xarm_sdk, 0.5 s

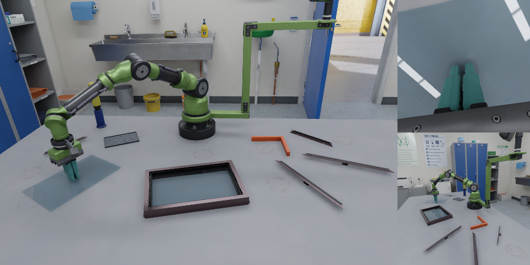R 399 -385 17, -1 0 -100, 89 -45 -1, 7. Camera 1145 189 581, -88 -14 -45, -14 99 -4
arm.set_servo_cartesian([399.0, -385.4, 17.3, -179.7, 0.2, 63.1])
arm.set_gripper_position(67)

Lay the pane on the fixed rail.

arm.set_servo_cartesian([400.9, -357.5, 50.0, -179.6, 0.2, 72.3])
arm.set_gripper_position(3)
